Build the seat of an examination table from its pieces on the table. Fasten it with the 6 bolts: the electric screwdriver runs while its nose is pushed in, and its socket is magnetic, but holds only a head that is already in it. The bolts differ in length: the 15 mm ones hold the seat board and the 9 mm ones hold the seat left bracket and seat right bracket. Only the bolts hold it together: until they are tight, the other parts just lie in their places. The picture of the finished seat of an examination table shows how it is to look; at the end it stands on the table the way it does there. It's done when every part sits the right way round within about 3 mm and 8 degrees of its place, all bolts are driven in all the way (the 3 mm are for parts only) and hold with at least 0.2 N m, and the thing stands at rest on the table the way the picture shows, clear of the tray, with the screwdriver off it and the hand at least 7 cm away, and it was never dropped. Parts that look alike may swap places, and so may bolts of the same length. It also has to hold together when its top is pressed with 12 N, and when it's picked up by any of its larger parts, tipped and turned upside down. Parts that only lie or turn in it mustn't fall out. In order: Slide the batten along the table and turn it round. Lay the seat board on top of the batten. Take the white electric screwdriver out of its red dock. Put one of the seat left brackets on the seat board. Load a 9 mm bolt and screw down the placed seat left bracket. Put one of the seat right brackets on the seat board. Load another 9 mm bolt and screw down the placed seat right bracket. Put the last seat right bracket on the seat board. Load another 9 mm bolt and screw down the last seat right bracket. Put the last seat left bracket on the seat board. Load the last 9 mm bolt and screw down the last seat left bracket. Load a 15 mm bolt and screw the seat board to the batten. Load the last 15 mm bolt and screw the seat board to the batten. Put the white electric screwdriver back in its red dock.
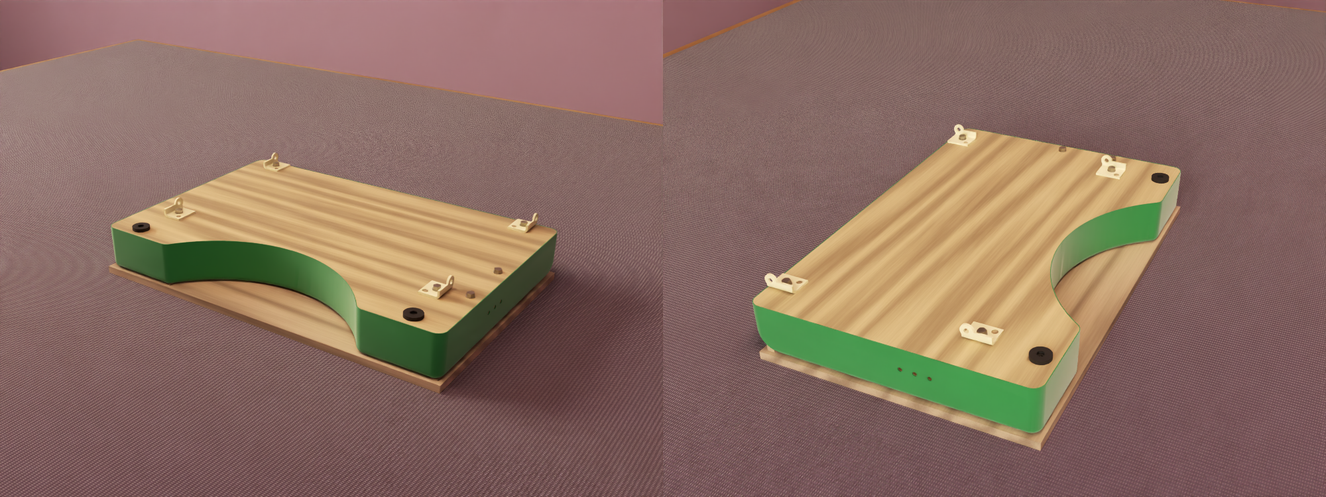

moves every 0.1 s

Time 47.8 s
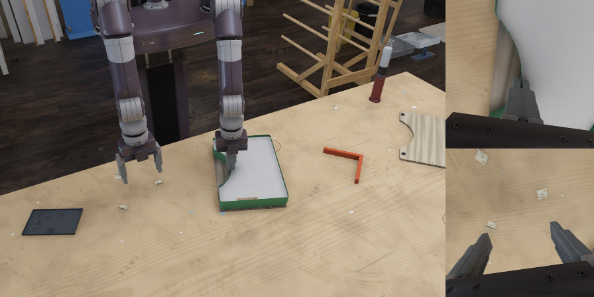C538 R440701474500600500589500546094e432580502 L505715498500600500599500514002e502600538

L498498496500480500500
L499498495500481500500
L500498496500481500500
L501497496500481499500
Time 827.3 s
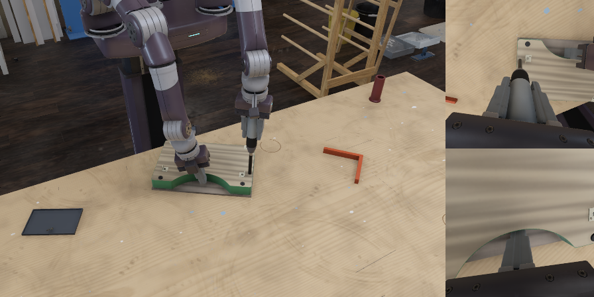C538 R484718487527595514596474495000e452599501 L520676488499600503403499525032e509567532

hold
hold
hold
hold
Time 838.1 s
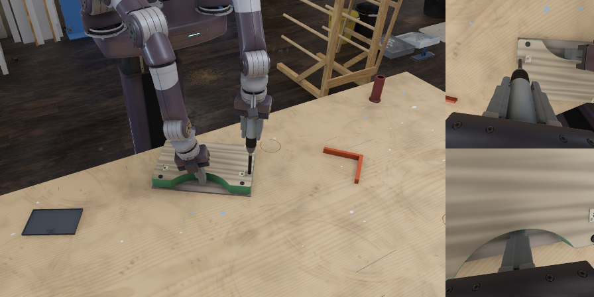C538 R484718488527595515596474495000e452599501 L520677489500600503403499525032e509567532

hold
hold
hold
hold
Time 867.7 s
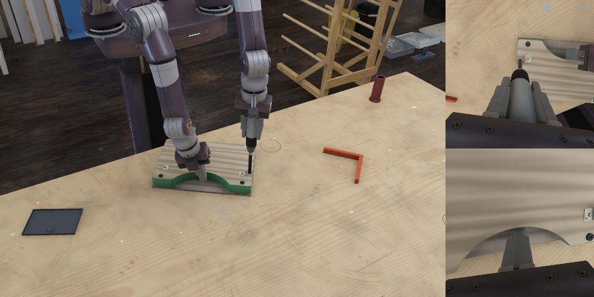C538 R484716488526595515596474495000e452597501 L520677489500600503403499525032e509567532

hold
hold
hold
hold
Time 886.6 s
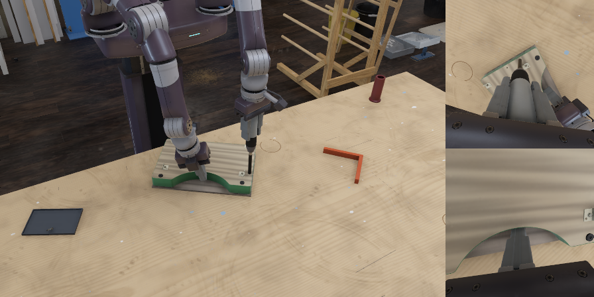C538 R484716488526595515596474495000e452597501 L519677490499600501424500435032e509567533

L499499501500499500500
L499499501500489500500
L499498501500477501500
L499498500500464501500
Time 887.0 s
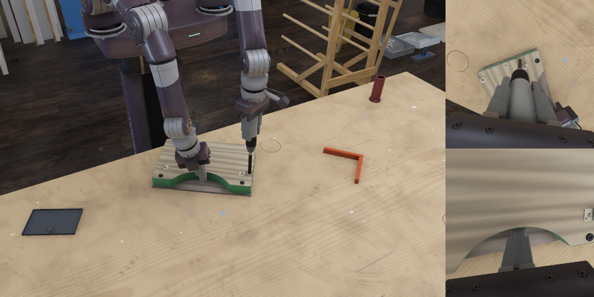C538 R484716488526595515596474495000e452597501 L519677490499600501442500418032e509566533

L499498500500455501500
L499498501500451501500
L499498501500451500500
L499498500500451500500
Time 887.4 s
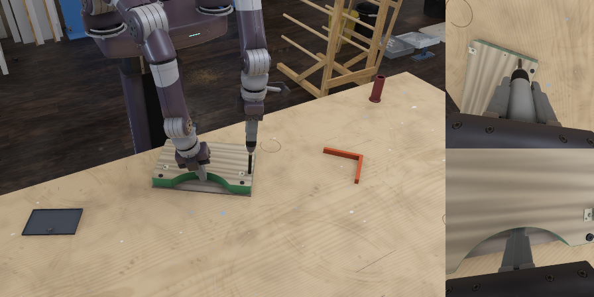C538 R484716488526595515596474495000e452597501 L519677490498600500512500401032e509566534

L499497500500451501500
L499497500500451501500
L499498500500450501500
L499498500500450501500
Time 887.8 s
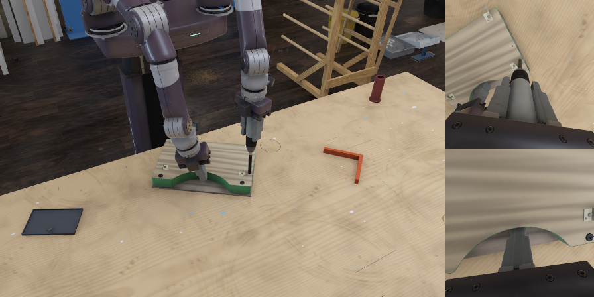C538 R484716488526595515596474495000e452597501 L519677489499600499576500435032e509566534

L499498501499450501500
L499498501499450501500
L499498500500451501500
L499498499500450501500
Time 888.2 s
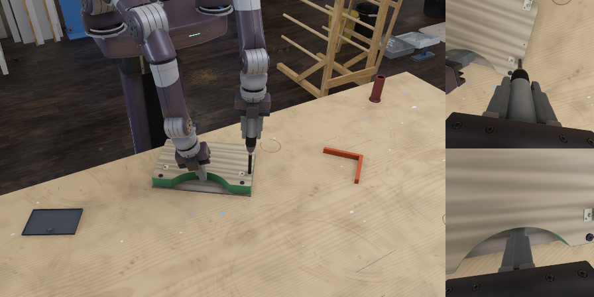C538 R484716488526595515596474495000e452597501 L520677489500600499600500504032e509566534

L499498500499450501500
L500498500499450501500
L500498500499451501500
L500498500499450500500
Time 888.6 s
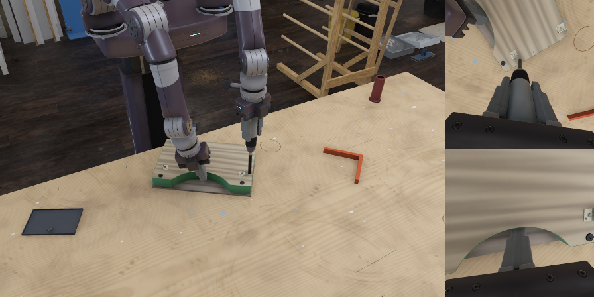C538 R484716488526595515596474495000e452597501 L520677489501600500570499571032e508566534

L500498499499450500500
L500498500499450500500
L499498500498450500500
L499498501498450500500
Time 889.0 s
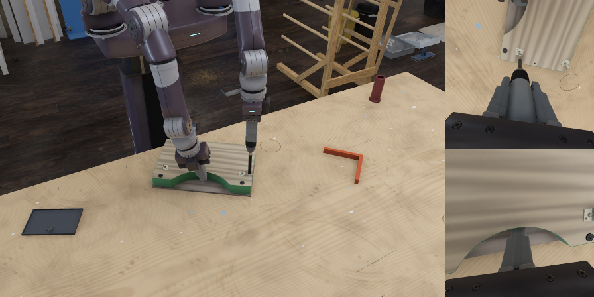C538 R484716488526595515596474495000e452597501 L520677489502600501502499600032e508567533

L500498500498451500500
L500498500499451500500
L500498500499450500500
L499498501498450499500
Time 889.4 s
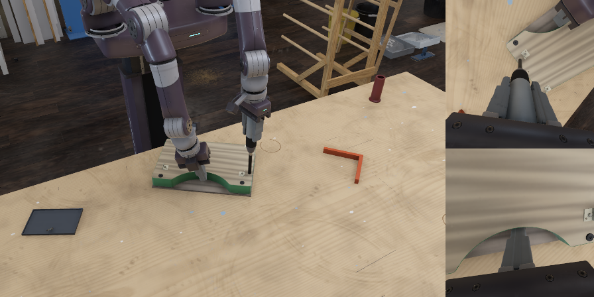C538 R484716488526595515596474495000e452597501 L520677489501600503434498575032e509568533

L499498502498452499500
L499497502499458499500
L500498501499467500500e501498497
L500501501499481500500
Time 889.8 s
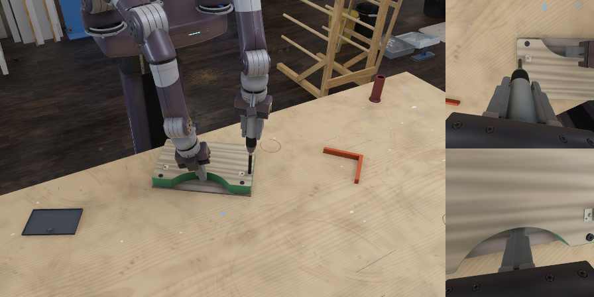C538 R484716488526595516596474495000e452597501 L520677490500600503404499527032e509567533

L499504502
L499505502
L499503501500500500500
L500500501500501500500
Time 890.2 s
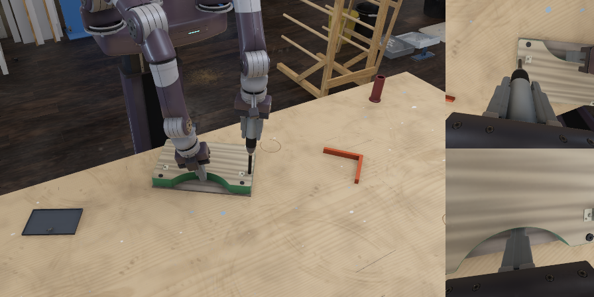C538 R484716488526595515596474495000e452597501 L520678490500600503403499523032e509567533

L500496502
L499496502
L499497502500502500500
L500498501500512500500
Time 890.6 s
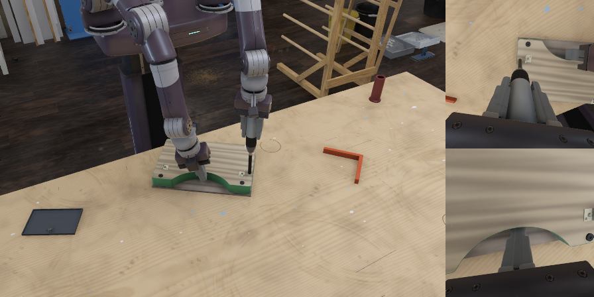C538 R484716488526595516596474495000e452597501 L520677490500600502404499527032e509567533

L500498501500524500500
L500498500500536499500
L500498500499544499500
L500498500499549500500
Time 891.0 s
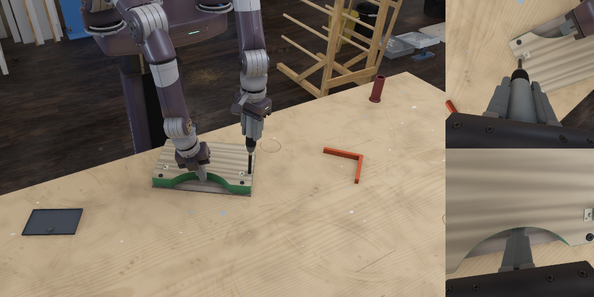C538 R484716488526595515596474495000e452597501 L520677490501600502434499575032e509566533

L500498499499550500500
L500499499500550500500
L499499499499549500500
L499498499499549500500
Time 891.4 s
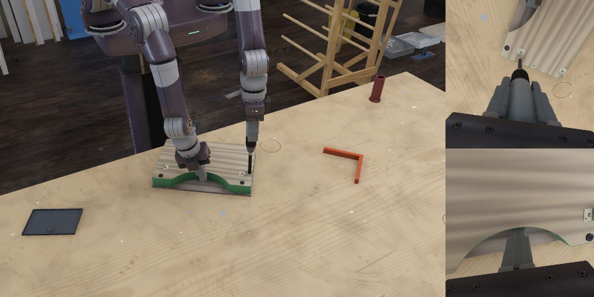C538 R484716488526595515596474495000e452597501 L520677489502600501503499600032e509566533

L499498499499550500500
L499498499499549500500
L498498500498550500500
L498498500498550500500
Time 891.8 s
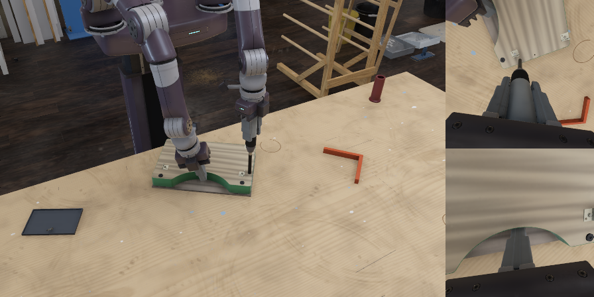C538 R484716488526595515596474495000e452597501 L520677489502600499570499571032e508566533

L498498499499550501500
L498498499499549501500
L497498500499549501500
L497498501499549501500
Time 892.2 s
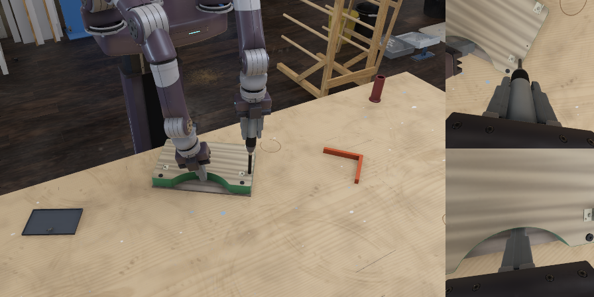C538 R484716488526595515596474495000e452597501 L519677489500600499600500505032e509566533

L498498501499549501500
L498498501499550501500
L498498501499550501500
L498498501499550501500
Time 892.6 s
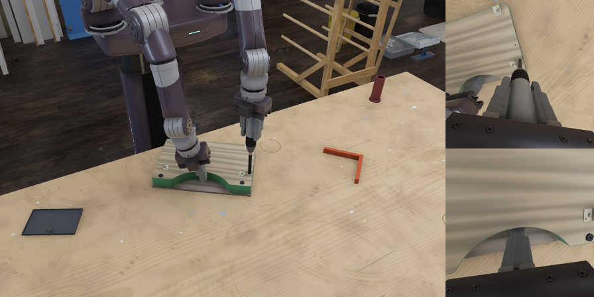C538 R484716488526595515596474495000e452597501 L519677489499600499576500435032e509566534

L498498502500549501500
L498498502500549501500
L499498503500550501500
L499498503500550501500
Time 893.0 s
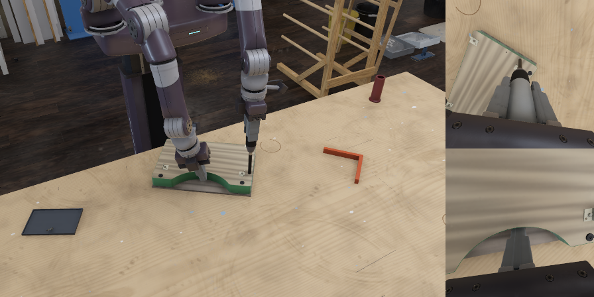C538 R484716488526595515596474495000e452597501 L519677490498600500512500401032e509566534

L499499502500549501500
L499499502500549500500
L500499502500549500500
L500499501500542501500
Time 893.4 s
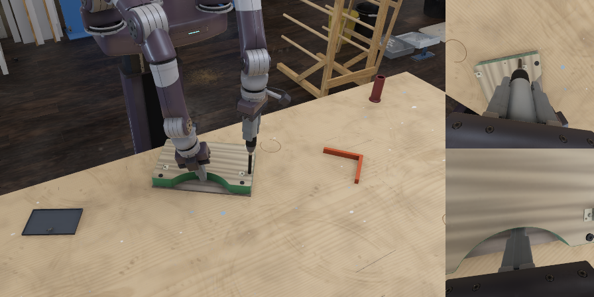C538 R484716488526595515596474495000e452597501 L519677490498600501443500418032e509567534

L500499501501533501500
L500499501500519500500
L499499502500507500500
hold
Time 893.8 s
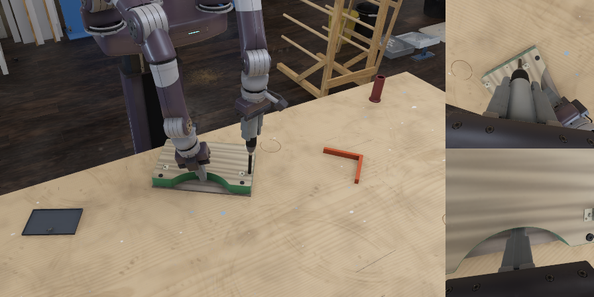C538 R484716488526595515596474495000e452597501 L519677490499600502425500433032e509567533

hold
hold
hold
hold
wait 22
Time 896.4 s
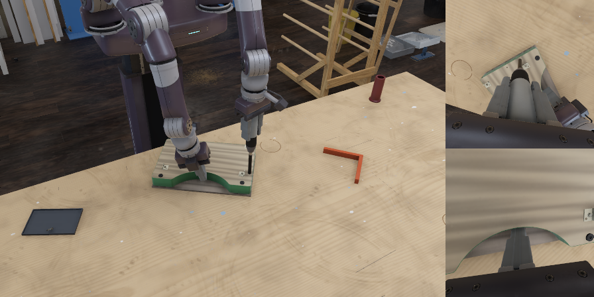C538 R484716488526595515596474495000e452597501 L519677490499600502425500433032e509567533

hold
hold
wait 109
R500496501
R501485503
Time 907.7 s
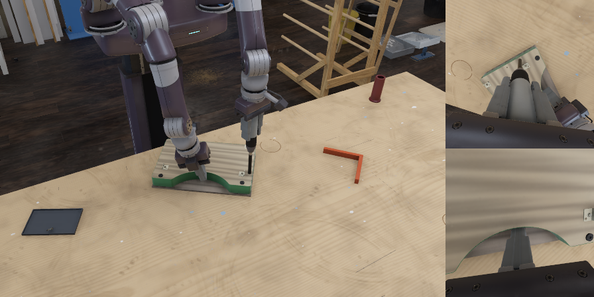C538 R484716488526595515596474495000e452596501 L519677490499600502425500433032e509567533

R505479508
R515485520
R522496529
R518501526
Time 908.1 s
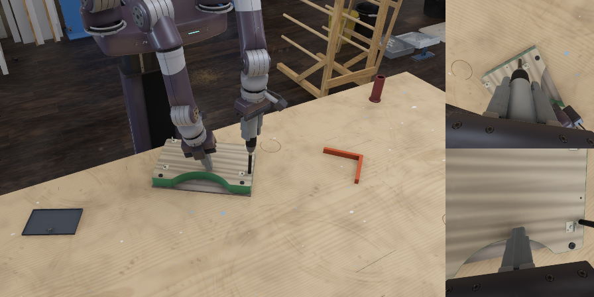C538 R490710495526595515596474495000e457591506 L519677490499600502425500433032e509567533

R510503517
R503505508
R499505503
R499502501
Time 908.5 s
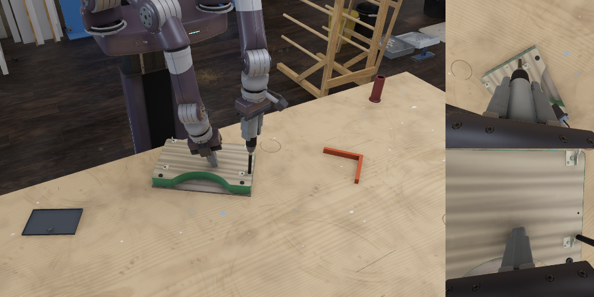C538 R493712499526595515597474495000e459593509 L520677490498600502425500433032e509567533

hold
hold
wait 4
L499498501
L499497501
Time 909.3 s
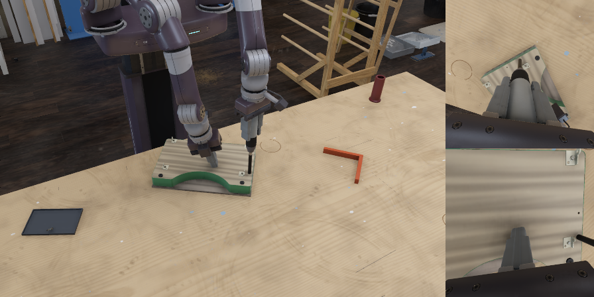C538 R493712499526595516596474495000e459593509 L519677490499600502425500433032e509567533

L499496501
L499495501
L499493501
R499500501 L499493501
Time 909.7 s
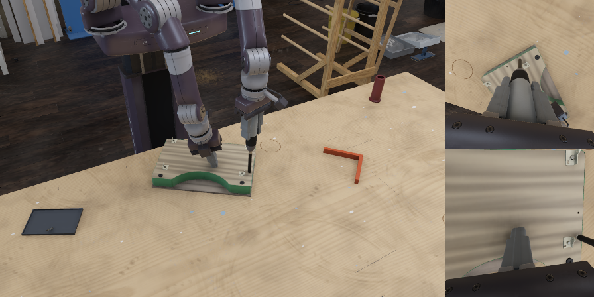C538 R493712499526595515596474495000e459593509 L519676490498600502425500433032e509566534

L499494501
L500495501
L500495500
L500495500
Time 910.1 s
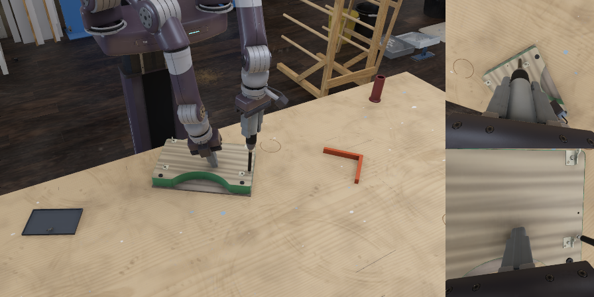C538 R493712499526595515596474495000e459593509 L519674490498600502425500433032e509565534

hold
L500497501
hold
hold
hold
hold
hold
L499498501
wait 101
R499499501
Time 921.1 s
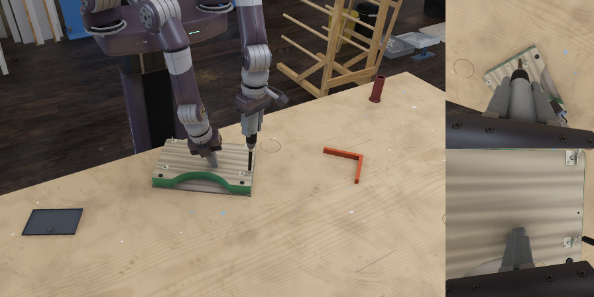C538 R493712499526595515596474495000e459593509 L520674490498600502425500433032e509565534

R497490500 L499489501
R493479498500501500514 L500478501
R483474492500503501512 L503474504500491500500
R470477485500505502500 L506478509500479499500
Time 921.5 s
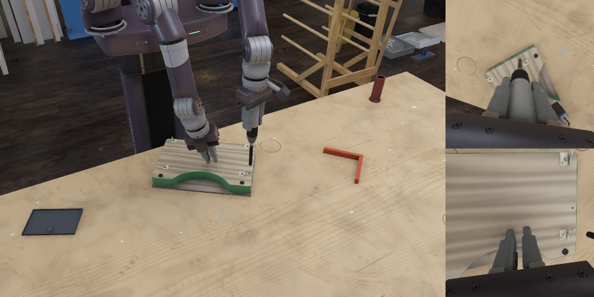C538 R489706498526595515596474493012e456586508 L520667490498600502429500430032e509560537

R461485479501507504500 L507486510500468499500
R456494476501508505500 L507493511501460499500
R455500476500509505500 L508497511501458499500
R455501477500510505500 L509498512500457499500
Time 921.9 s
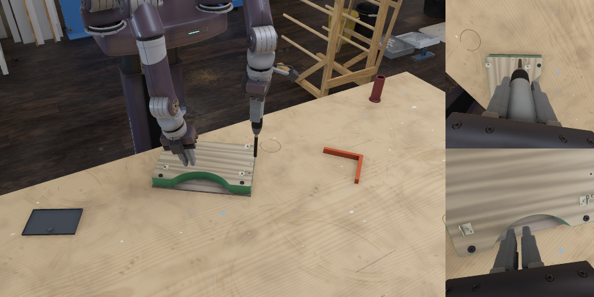C538 R472702488523597513596480482012e446581500 L524664494499600502477501403032e511555540

R453500477500510505500 L508498513500457499500
R452500477500510505500 L508498514500457499500
R452500475500510505500 L509498514500456499500
R453501475500510505500 L509498513500457500500
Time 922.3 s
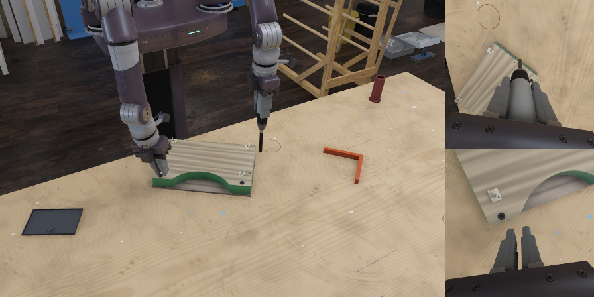C538 R452702477519598510594486468012e433580492 L528663500500600500541501409032e513553543

R453502474499510505500 L509499513501457500500
R453502474499510505500 L510499512501457499500
R452502475499510505500 L510500512500457499500
R452504477499510505500 L510500513500457500500
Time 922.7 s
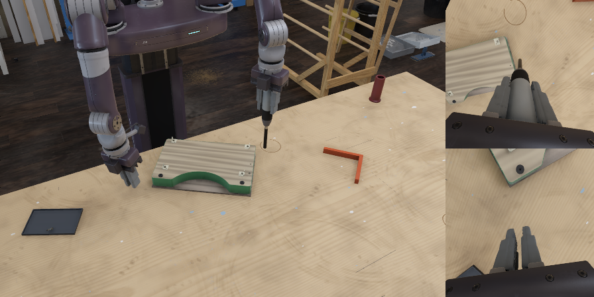C538 R432703466514599508589491454012e419581486 L532664505500600501588501452032e516552545

R452505479499510505500 L510499514500457500500
R454506481498510505500 L510499514500457499500
R454506481498510505500 L509499513500460499500
R454505480498510505500 L509498511500465500500
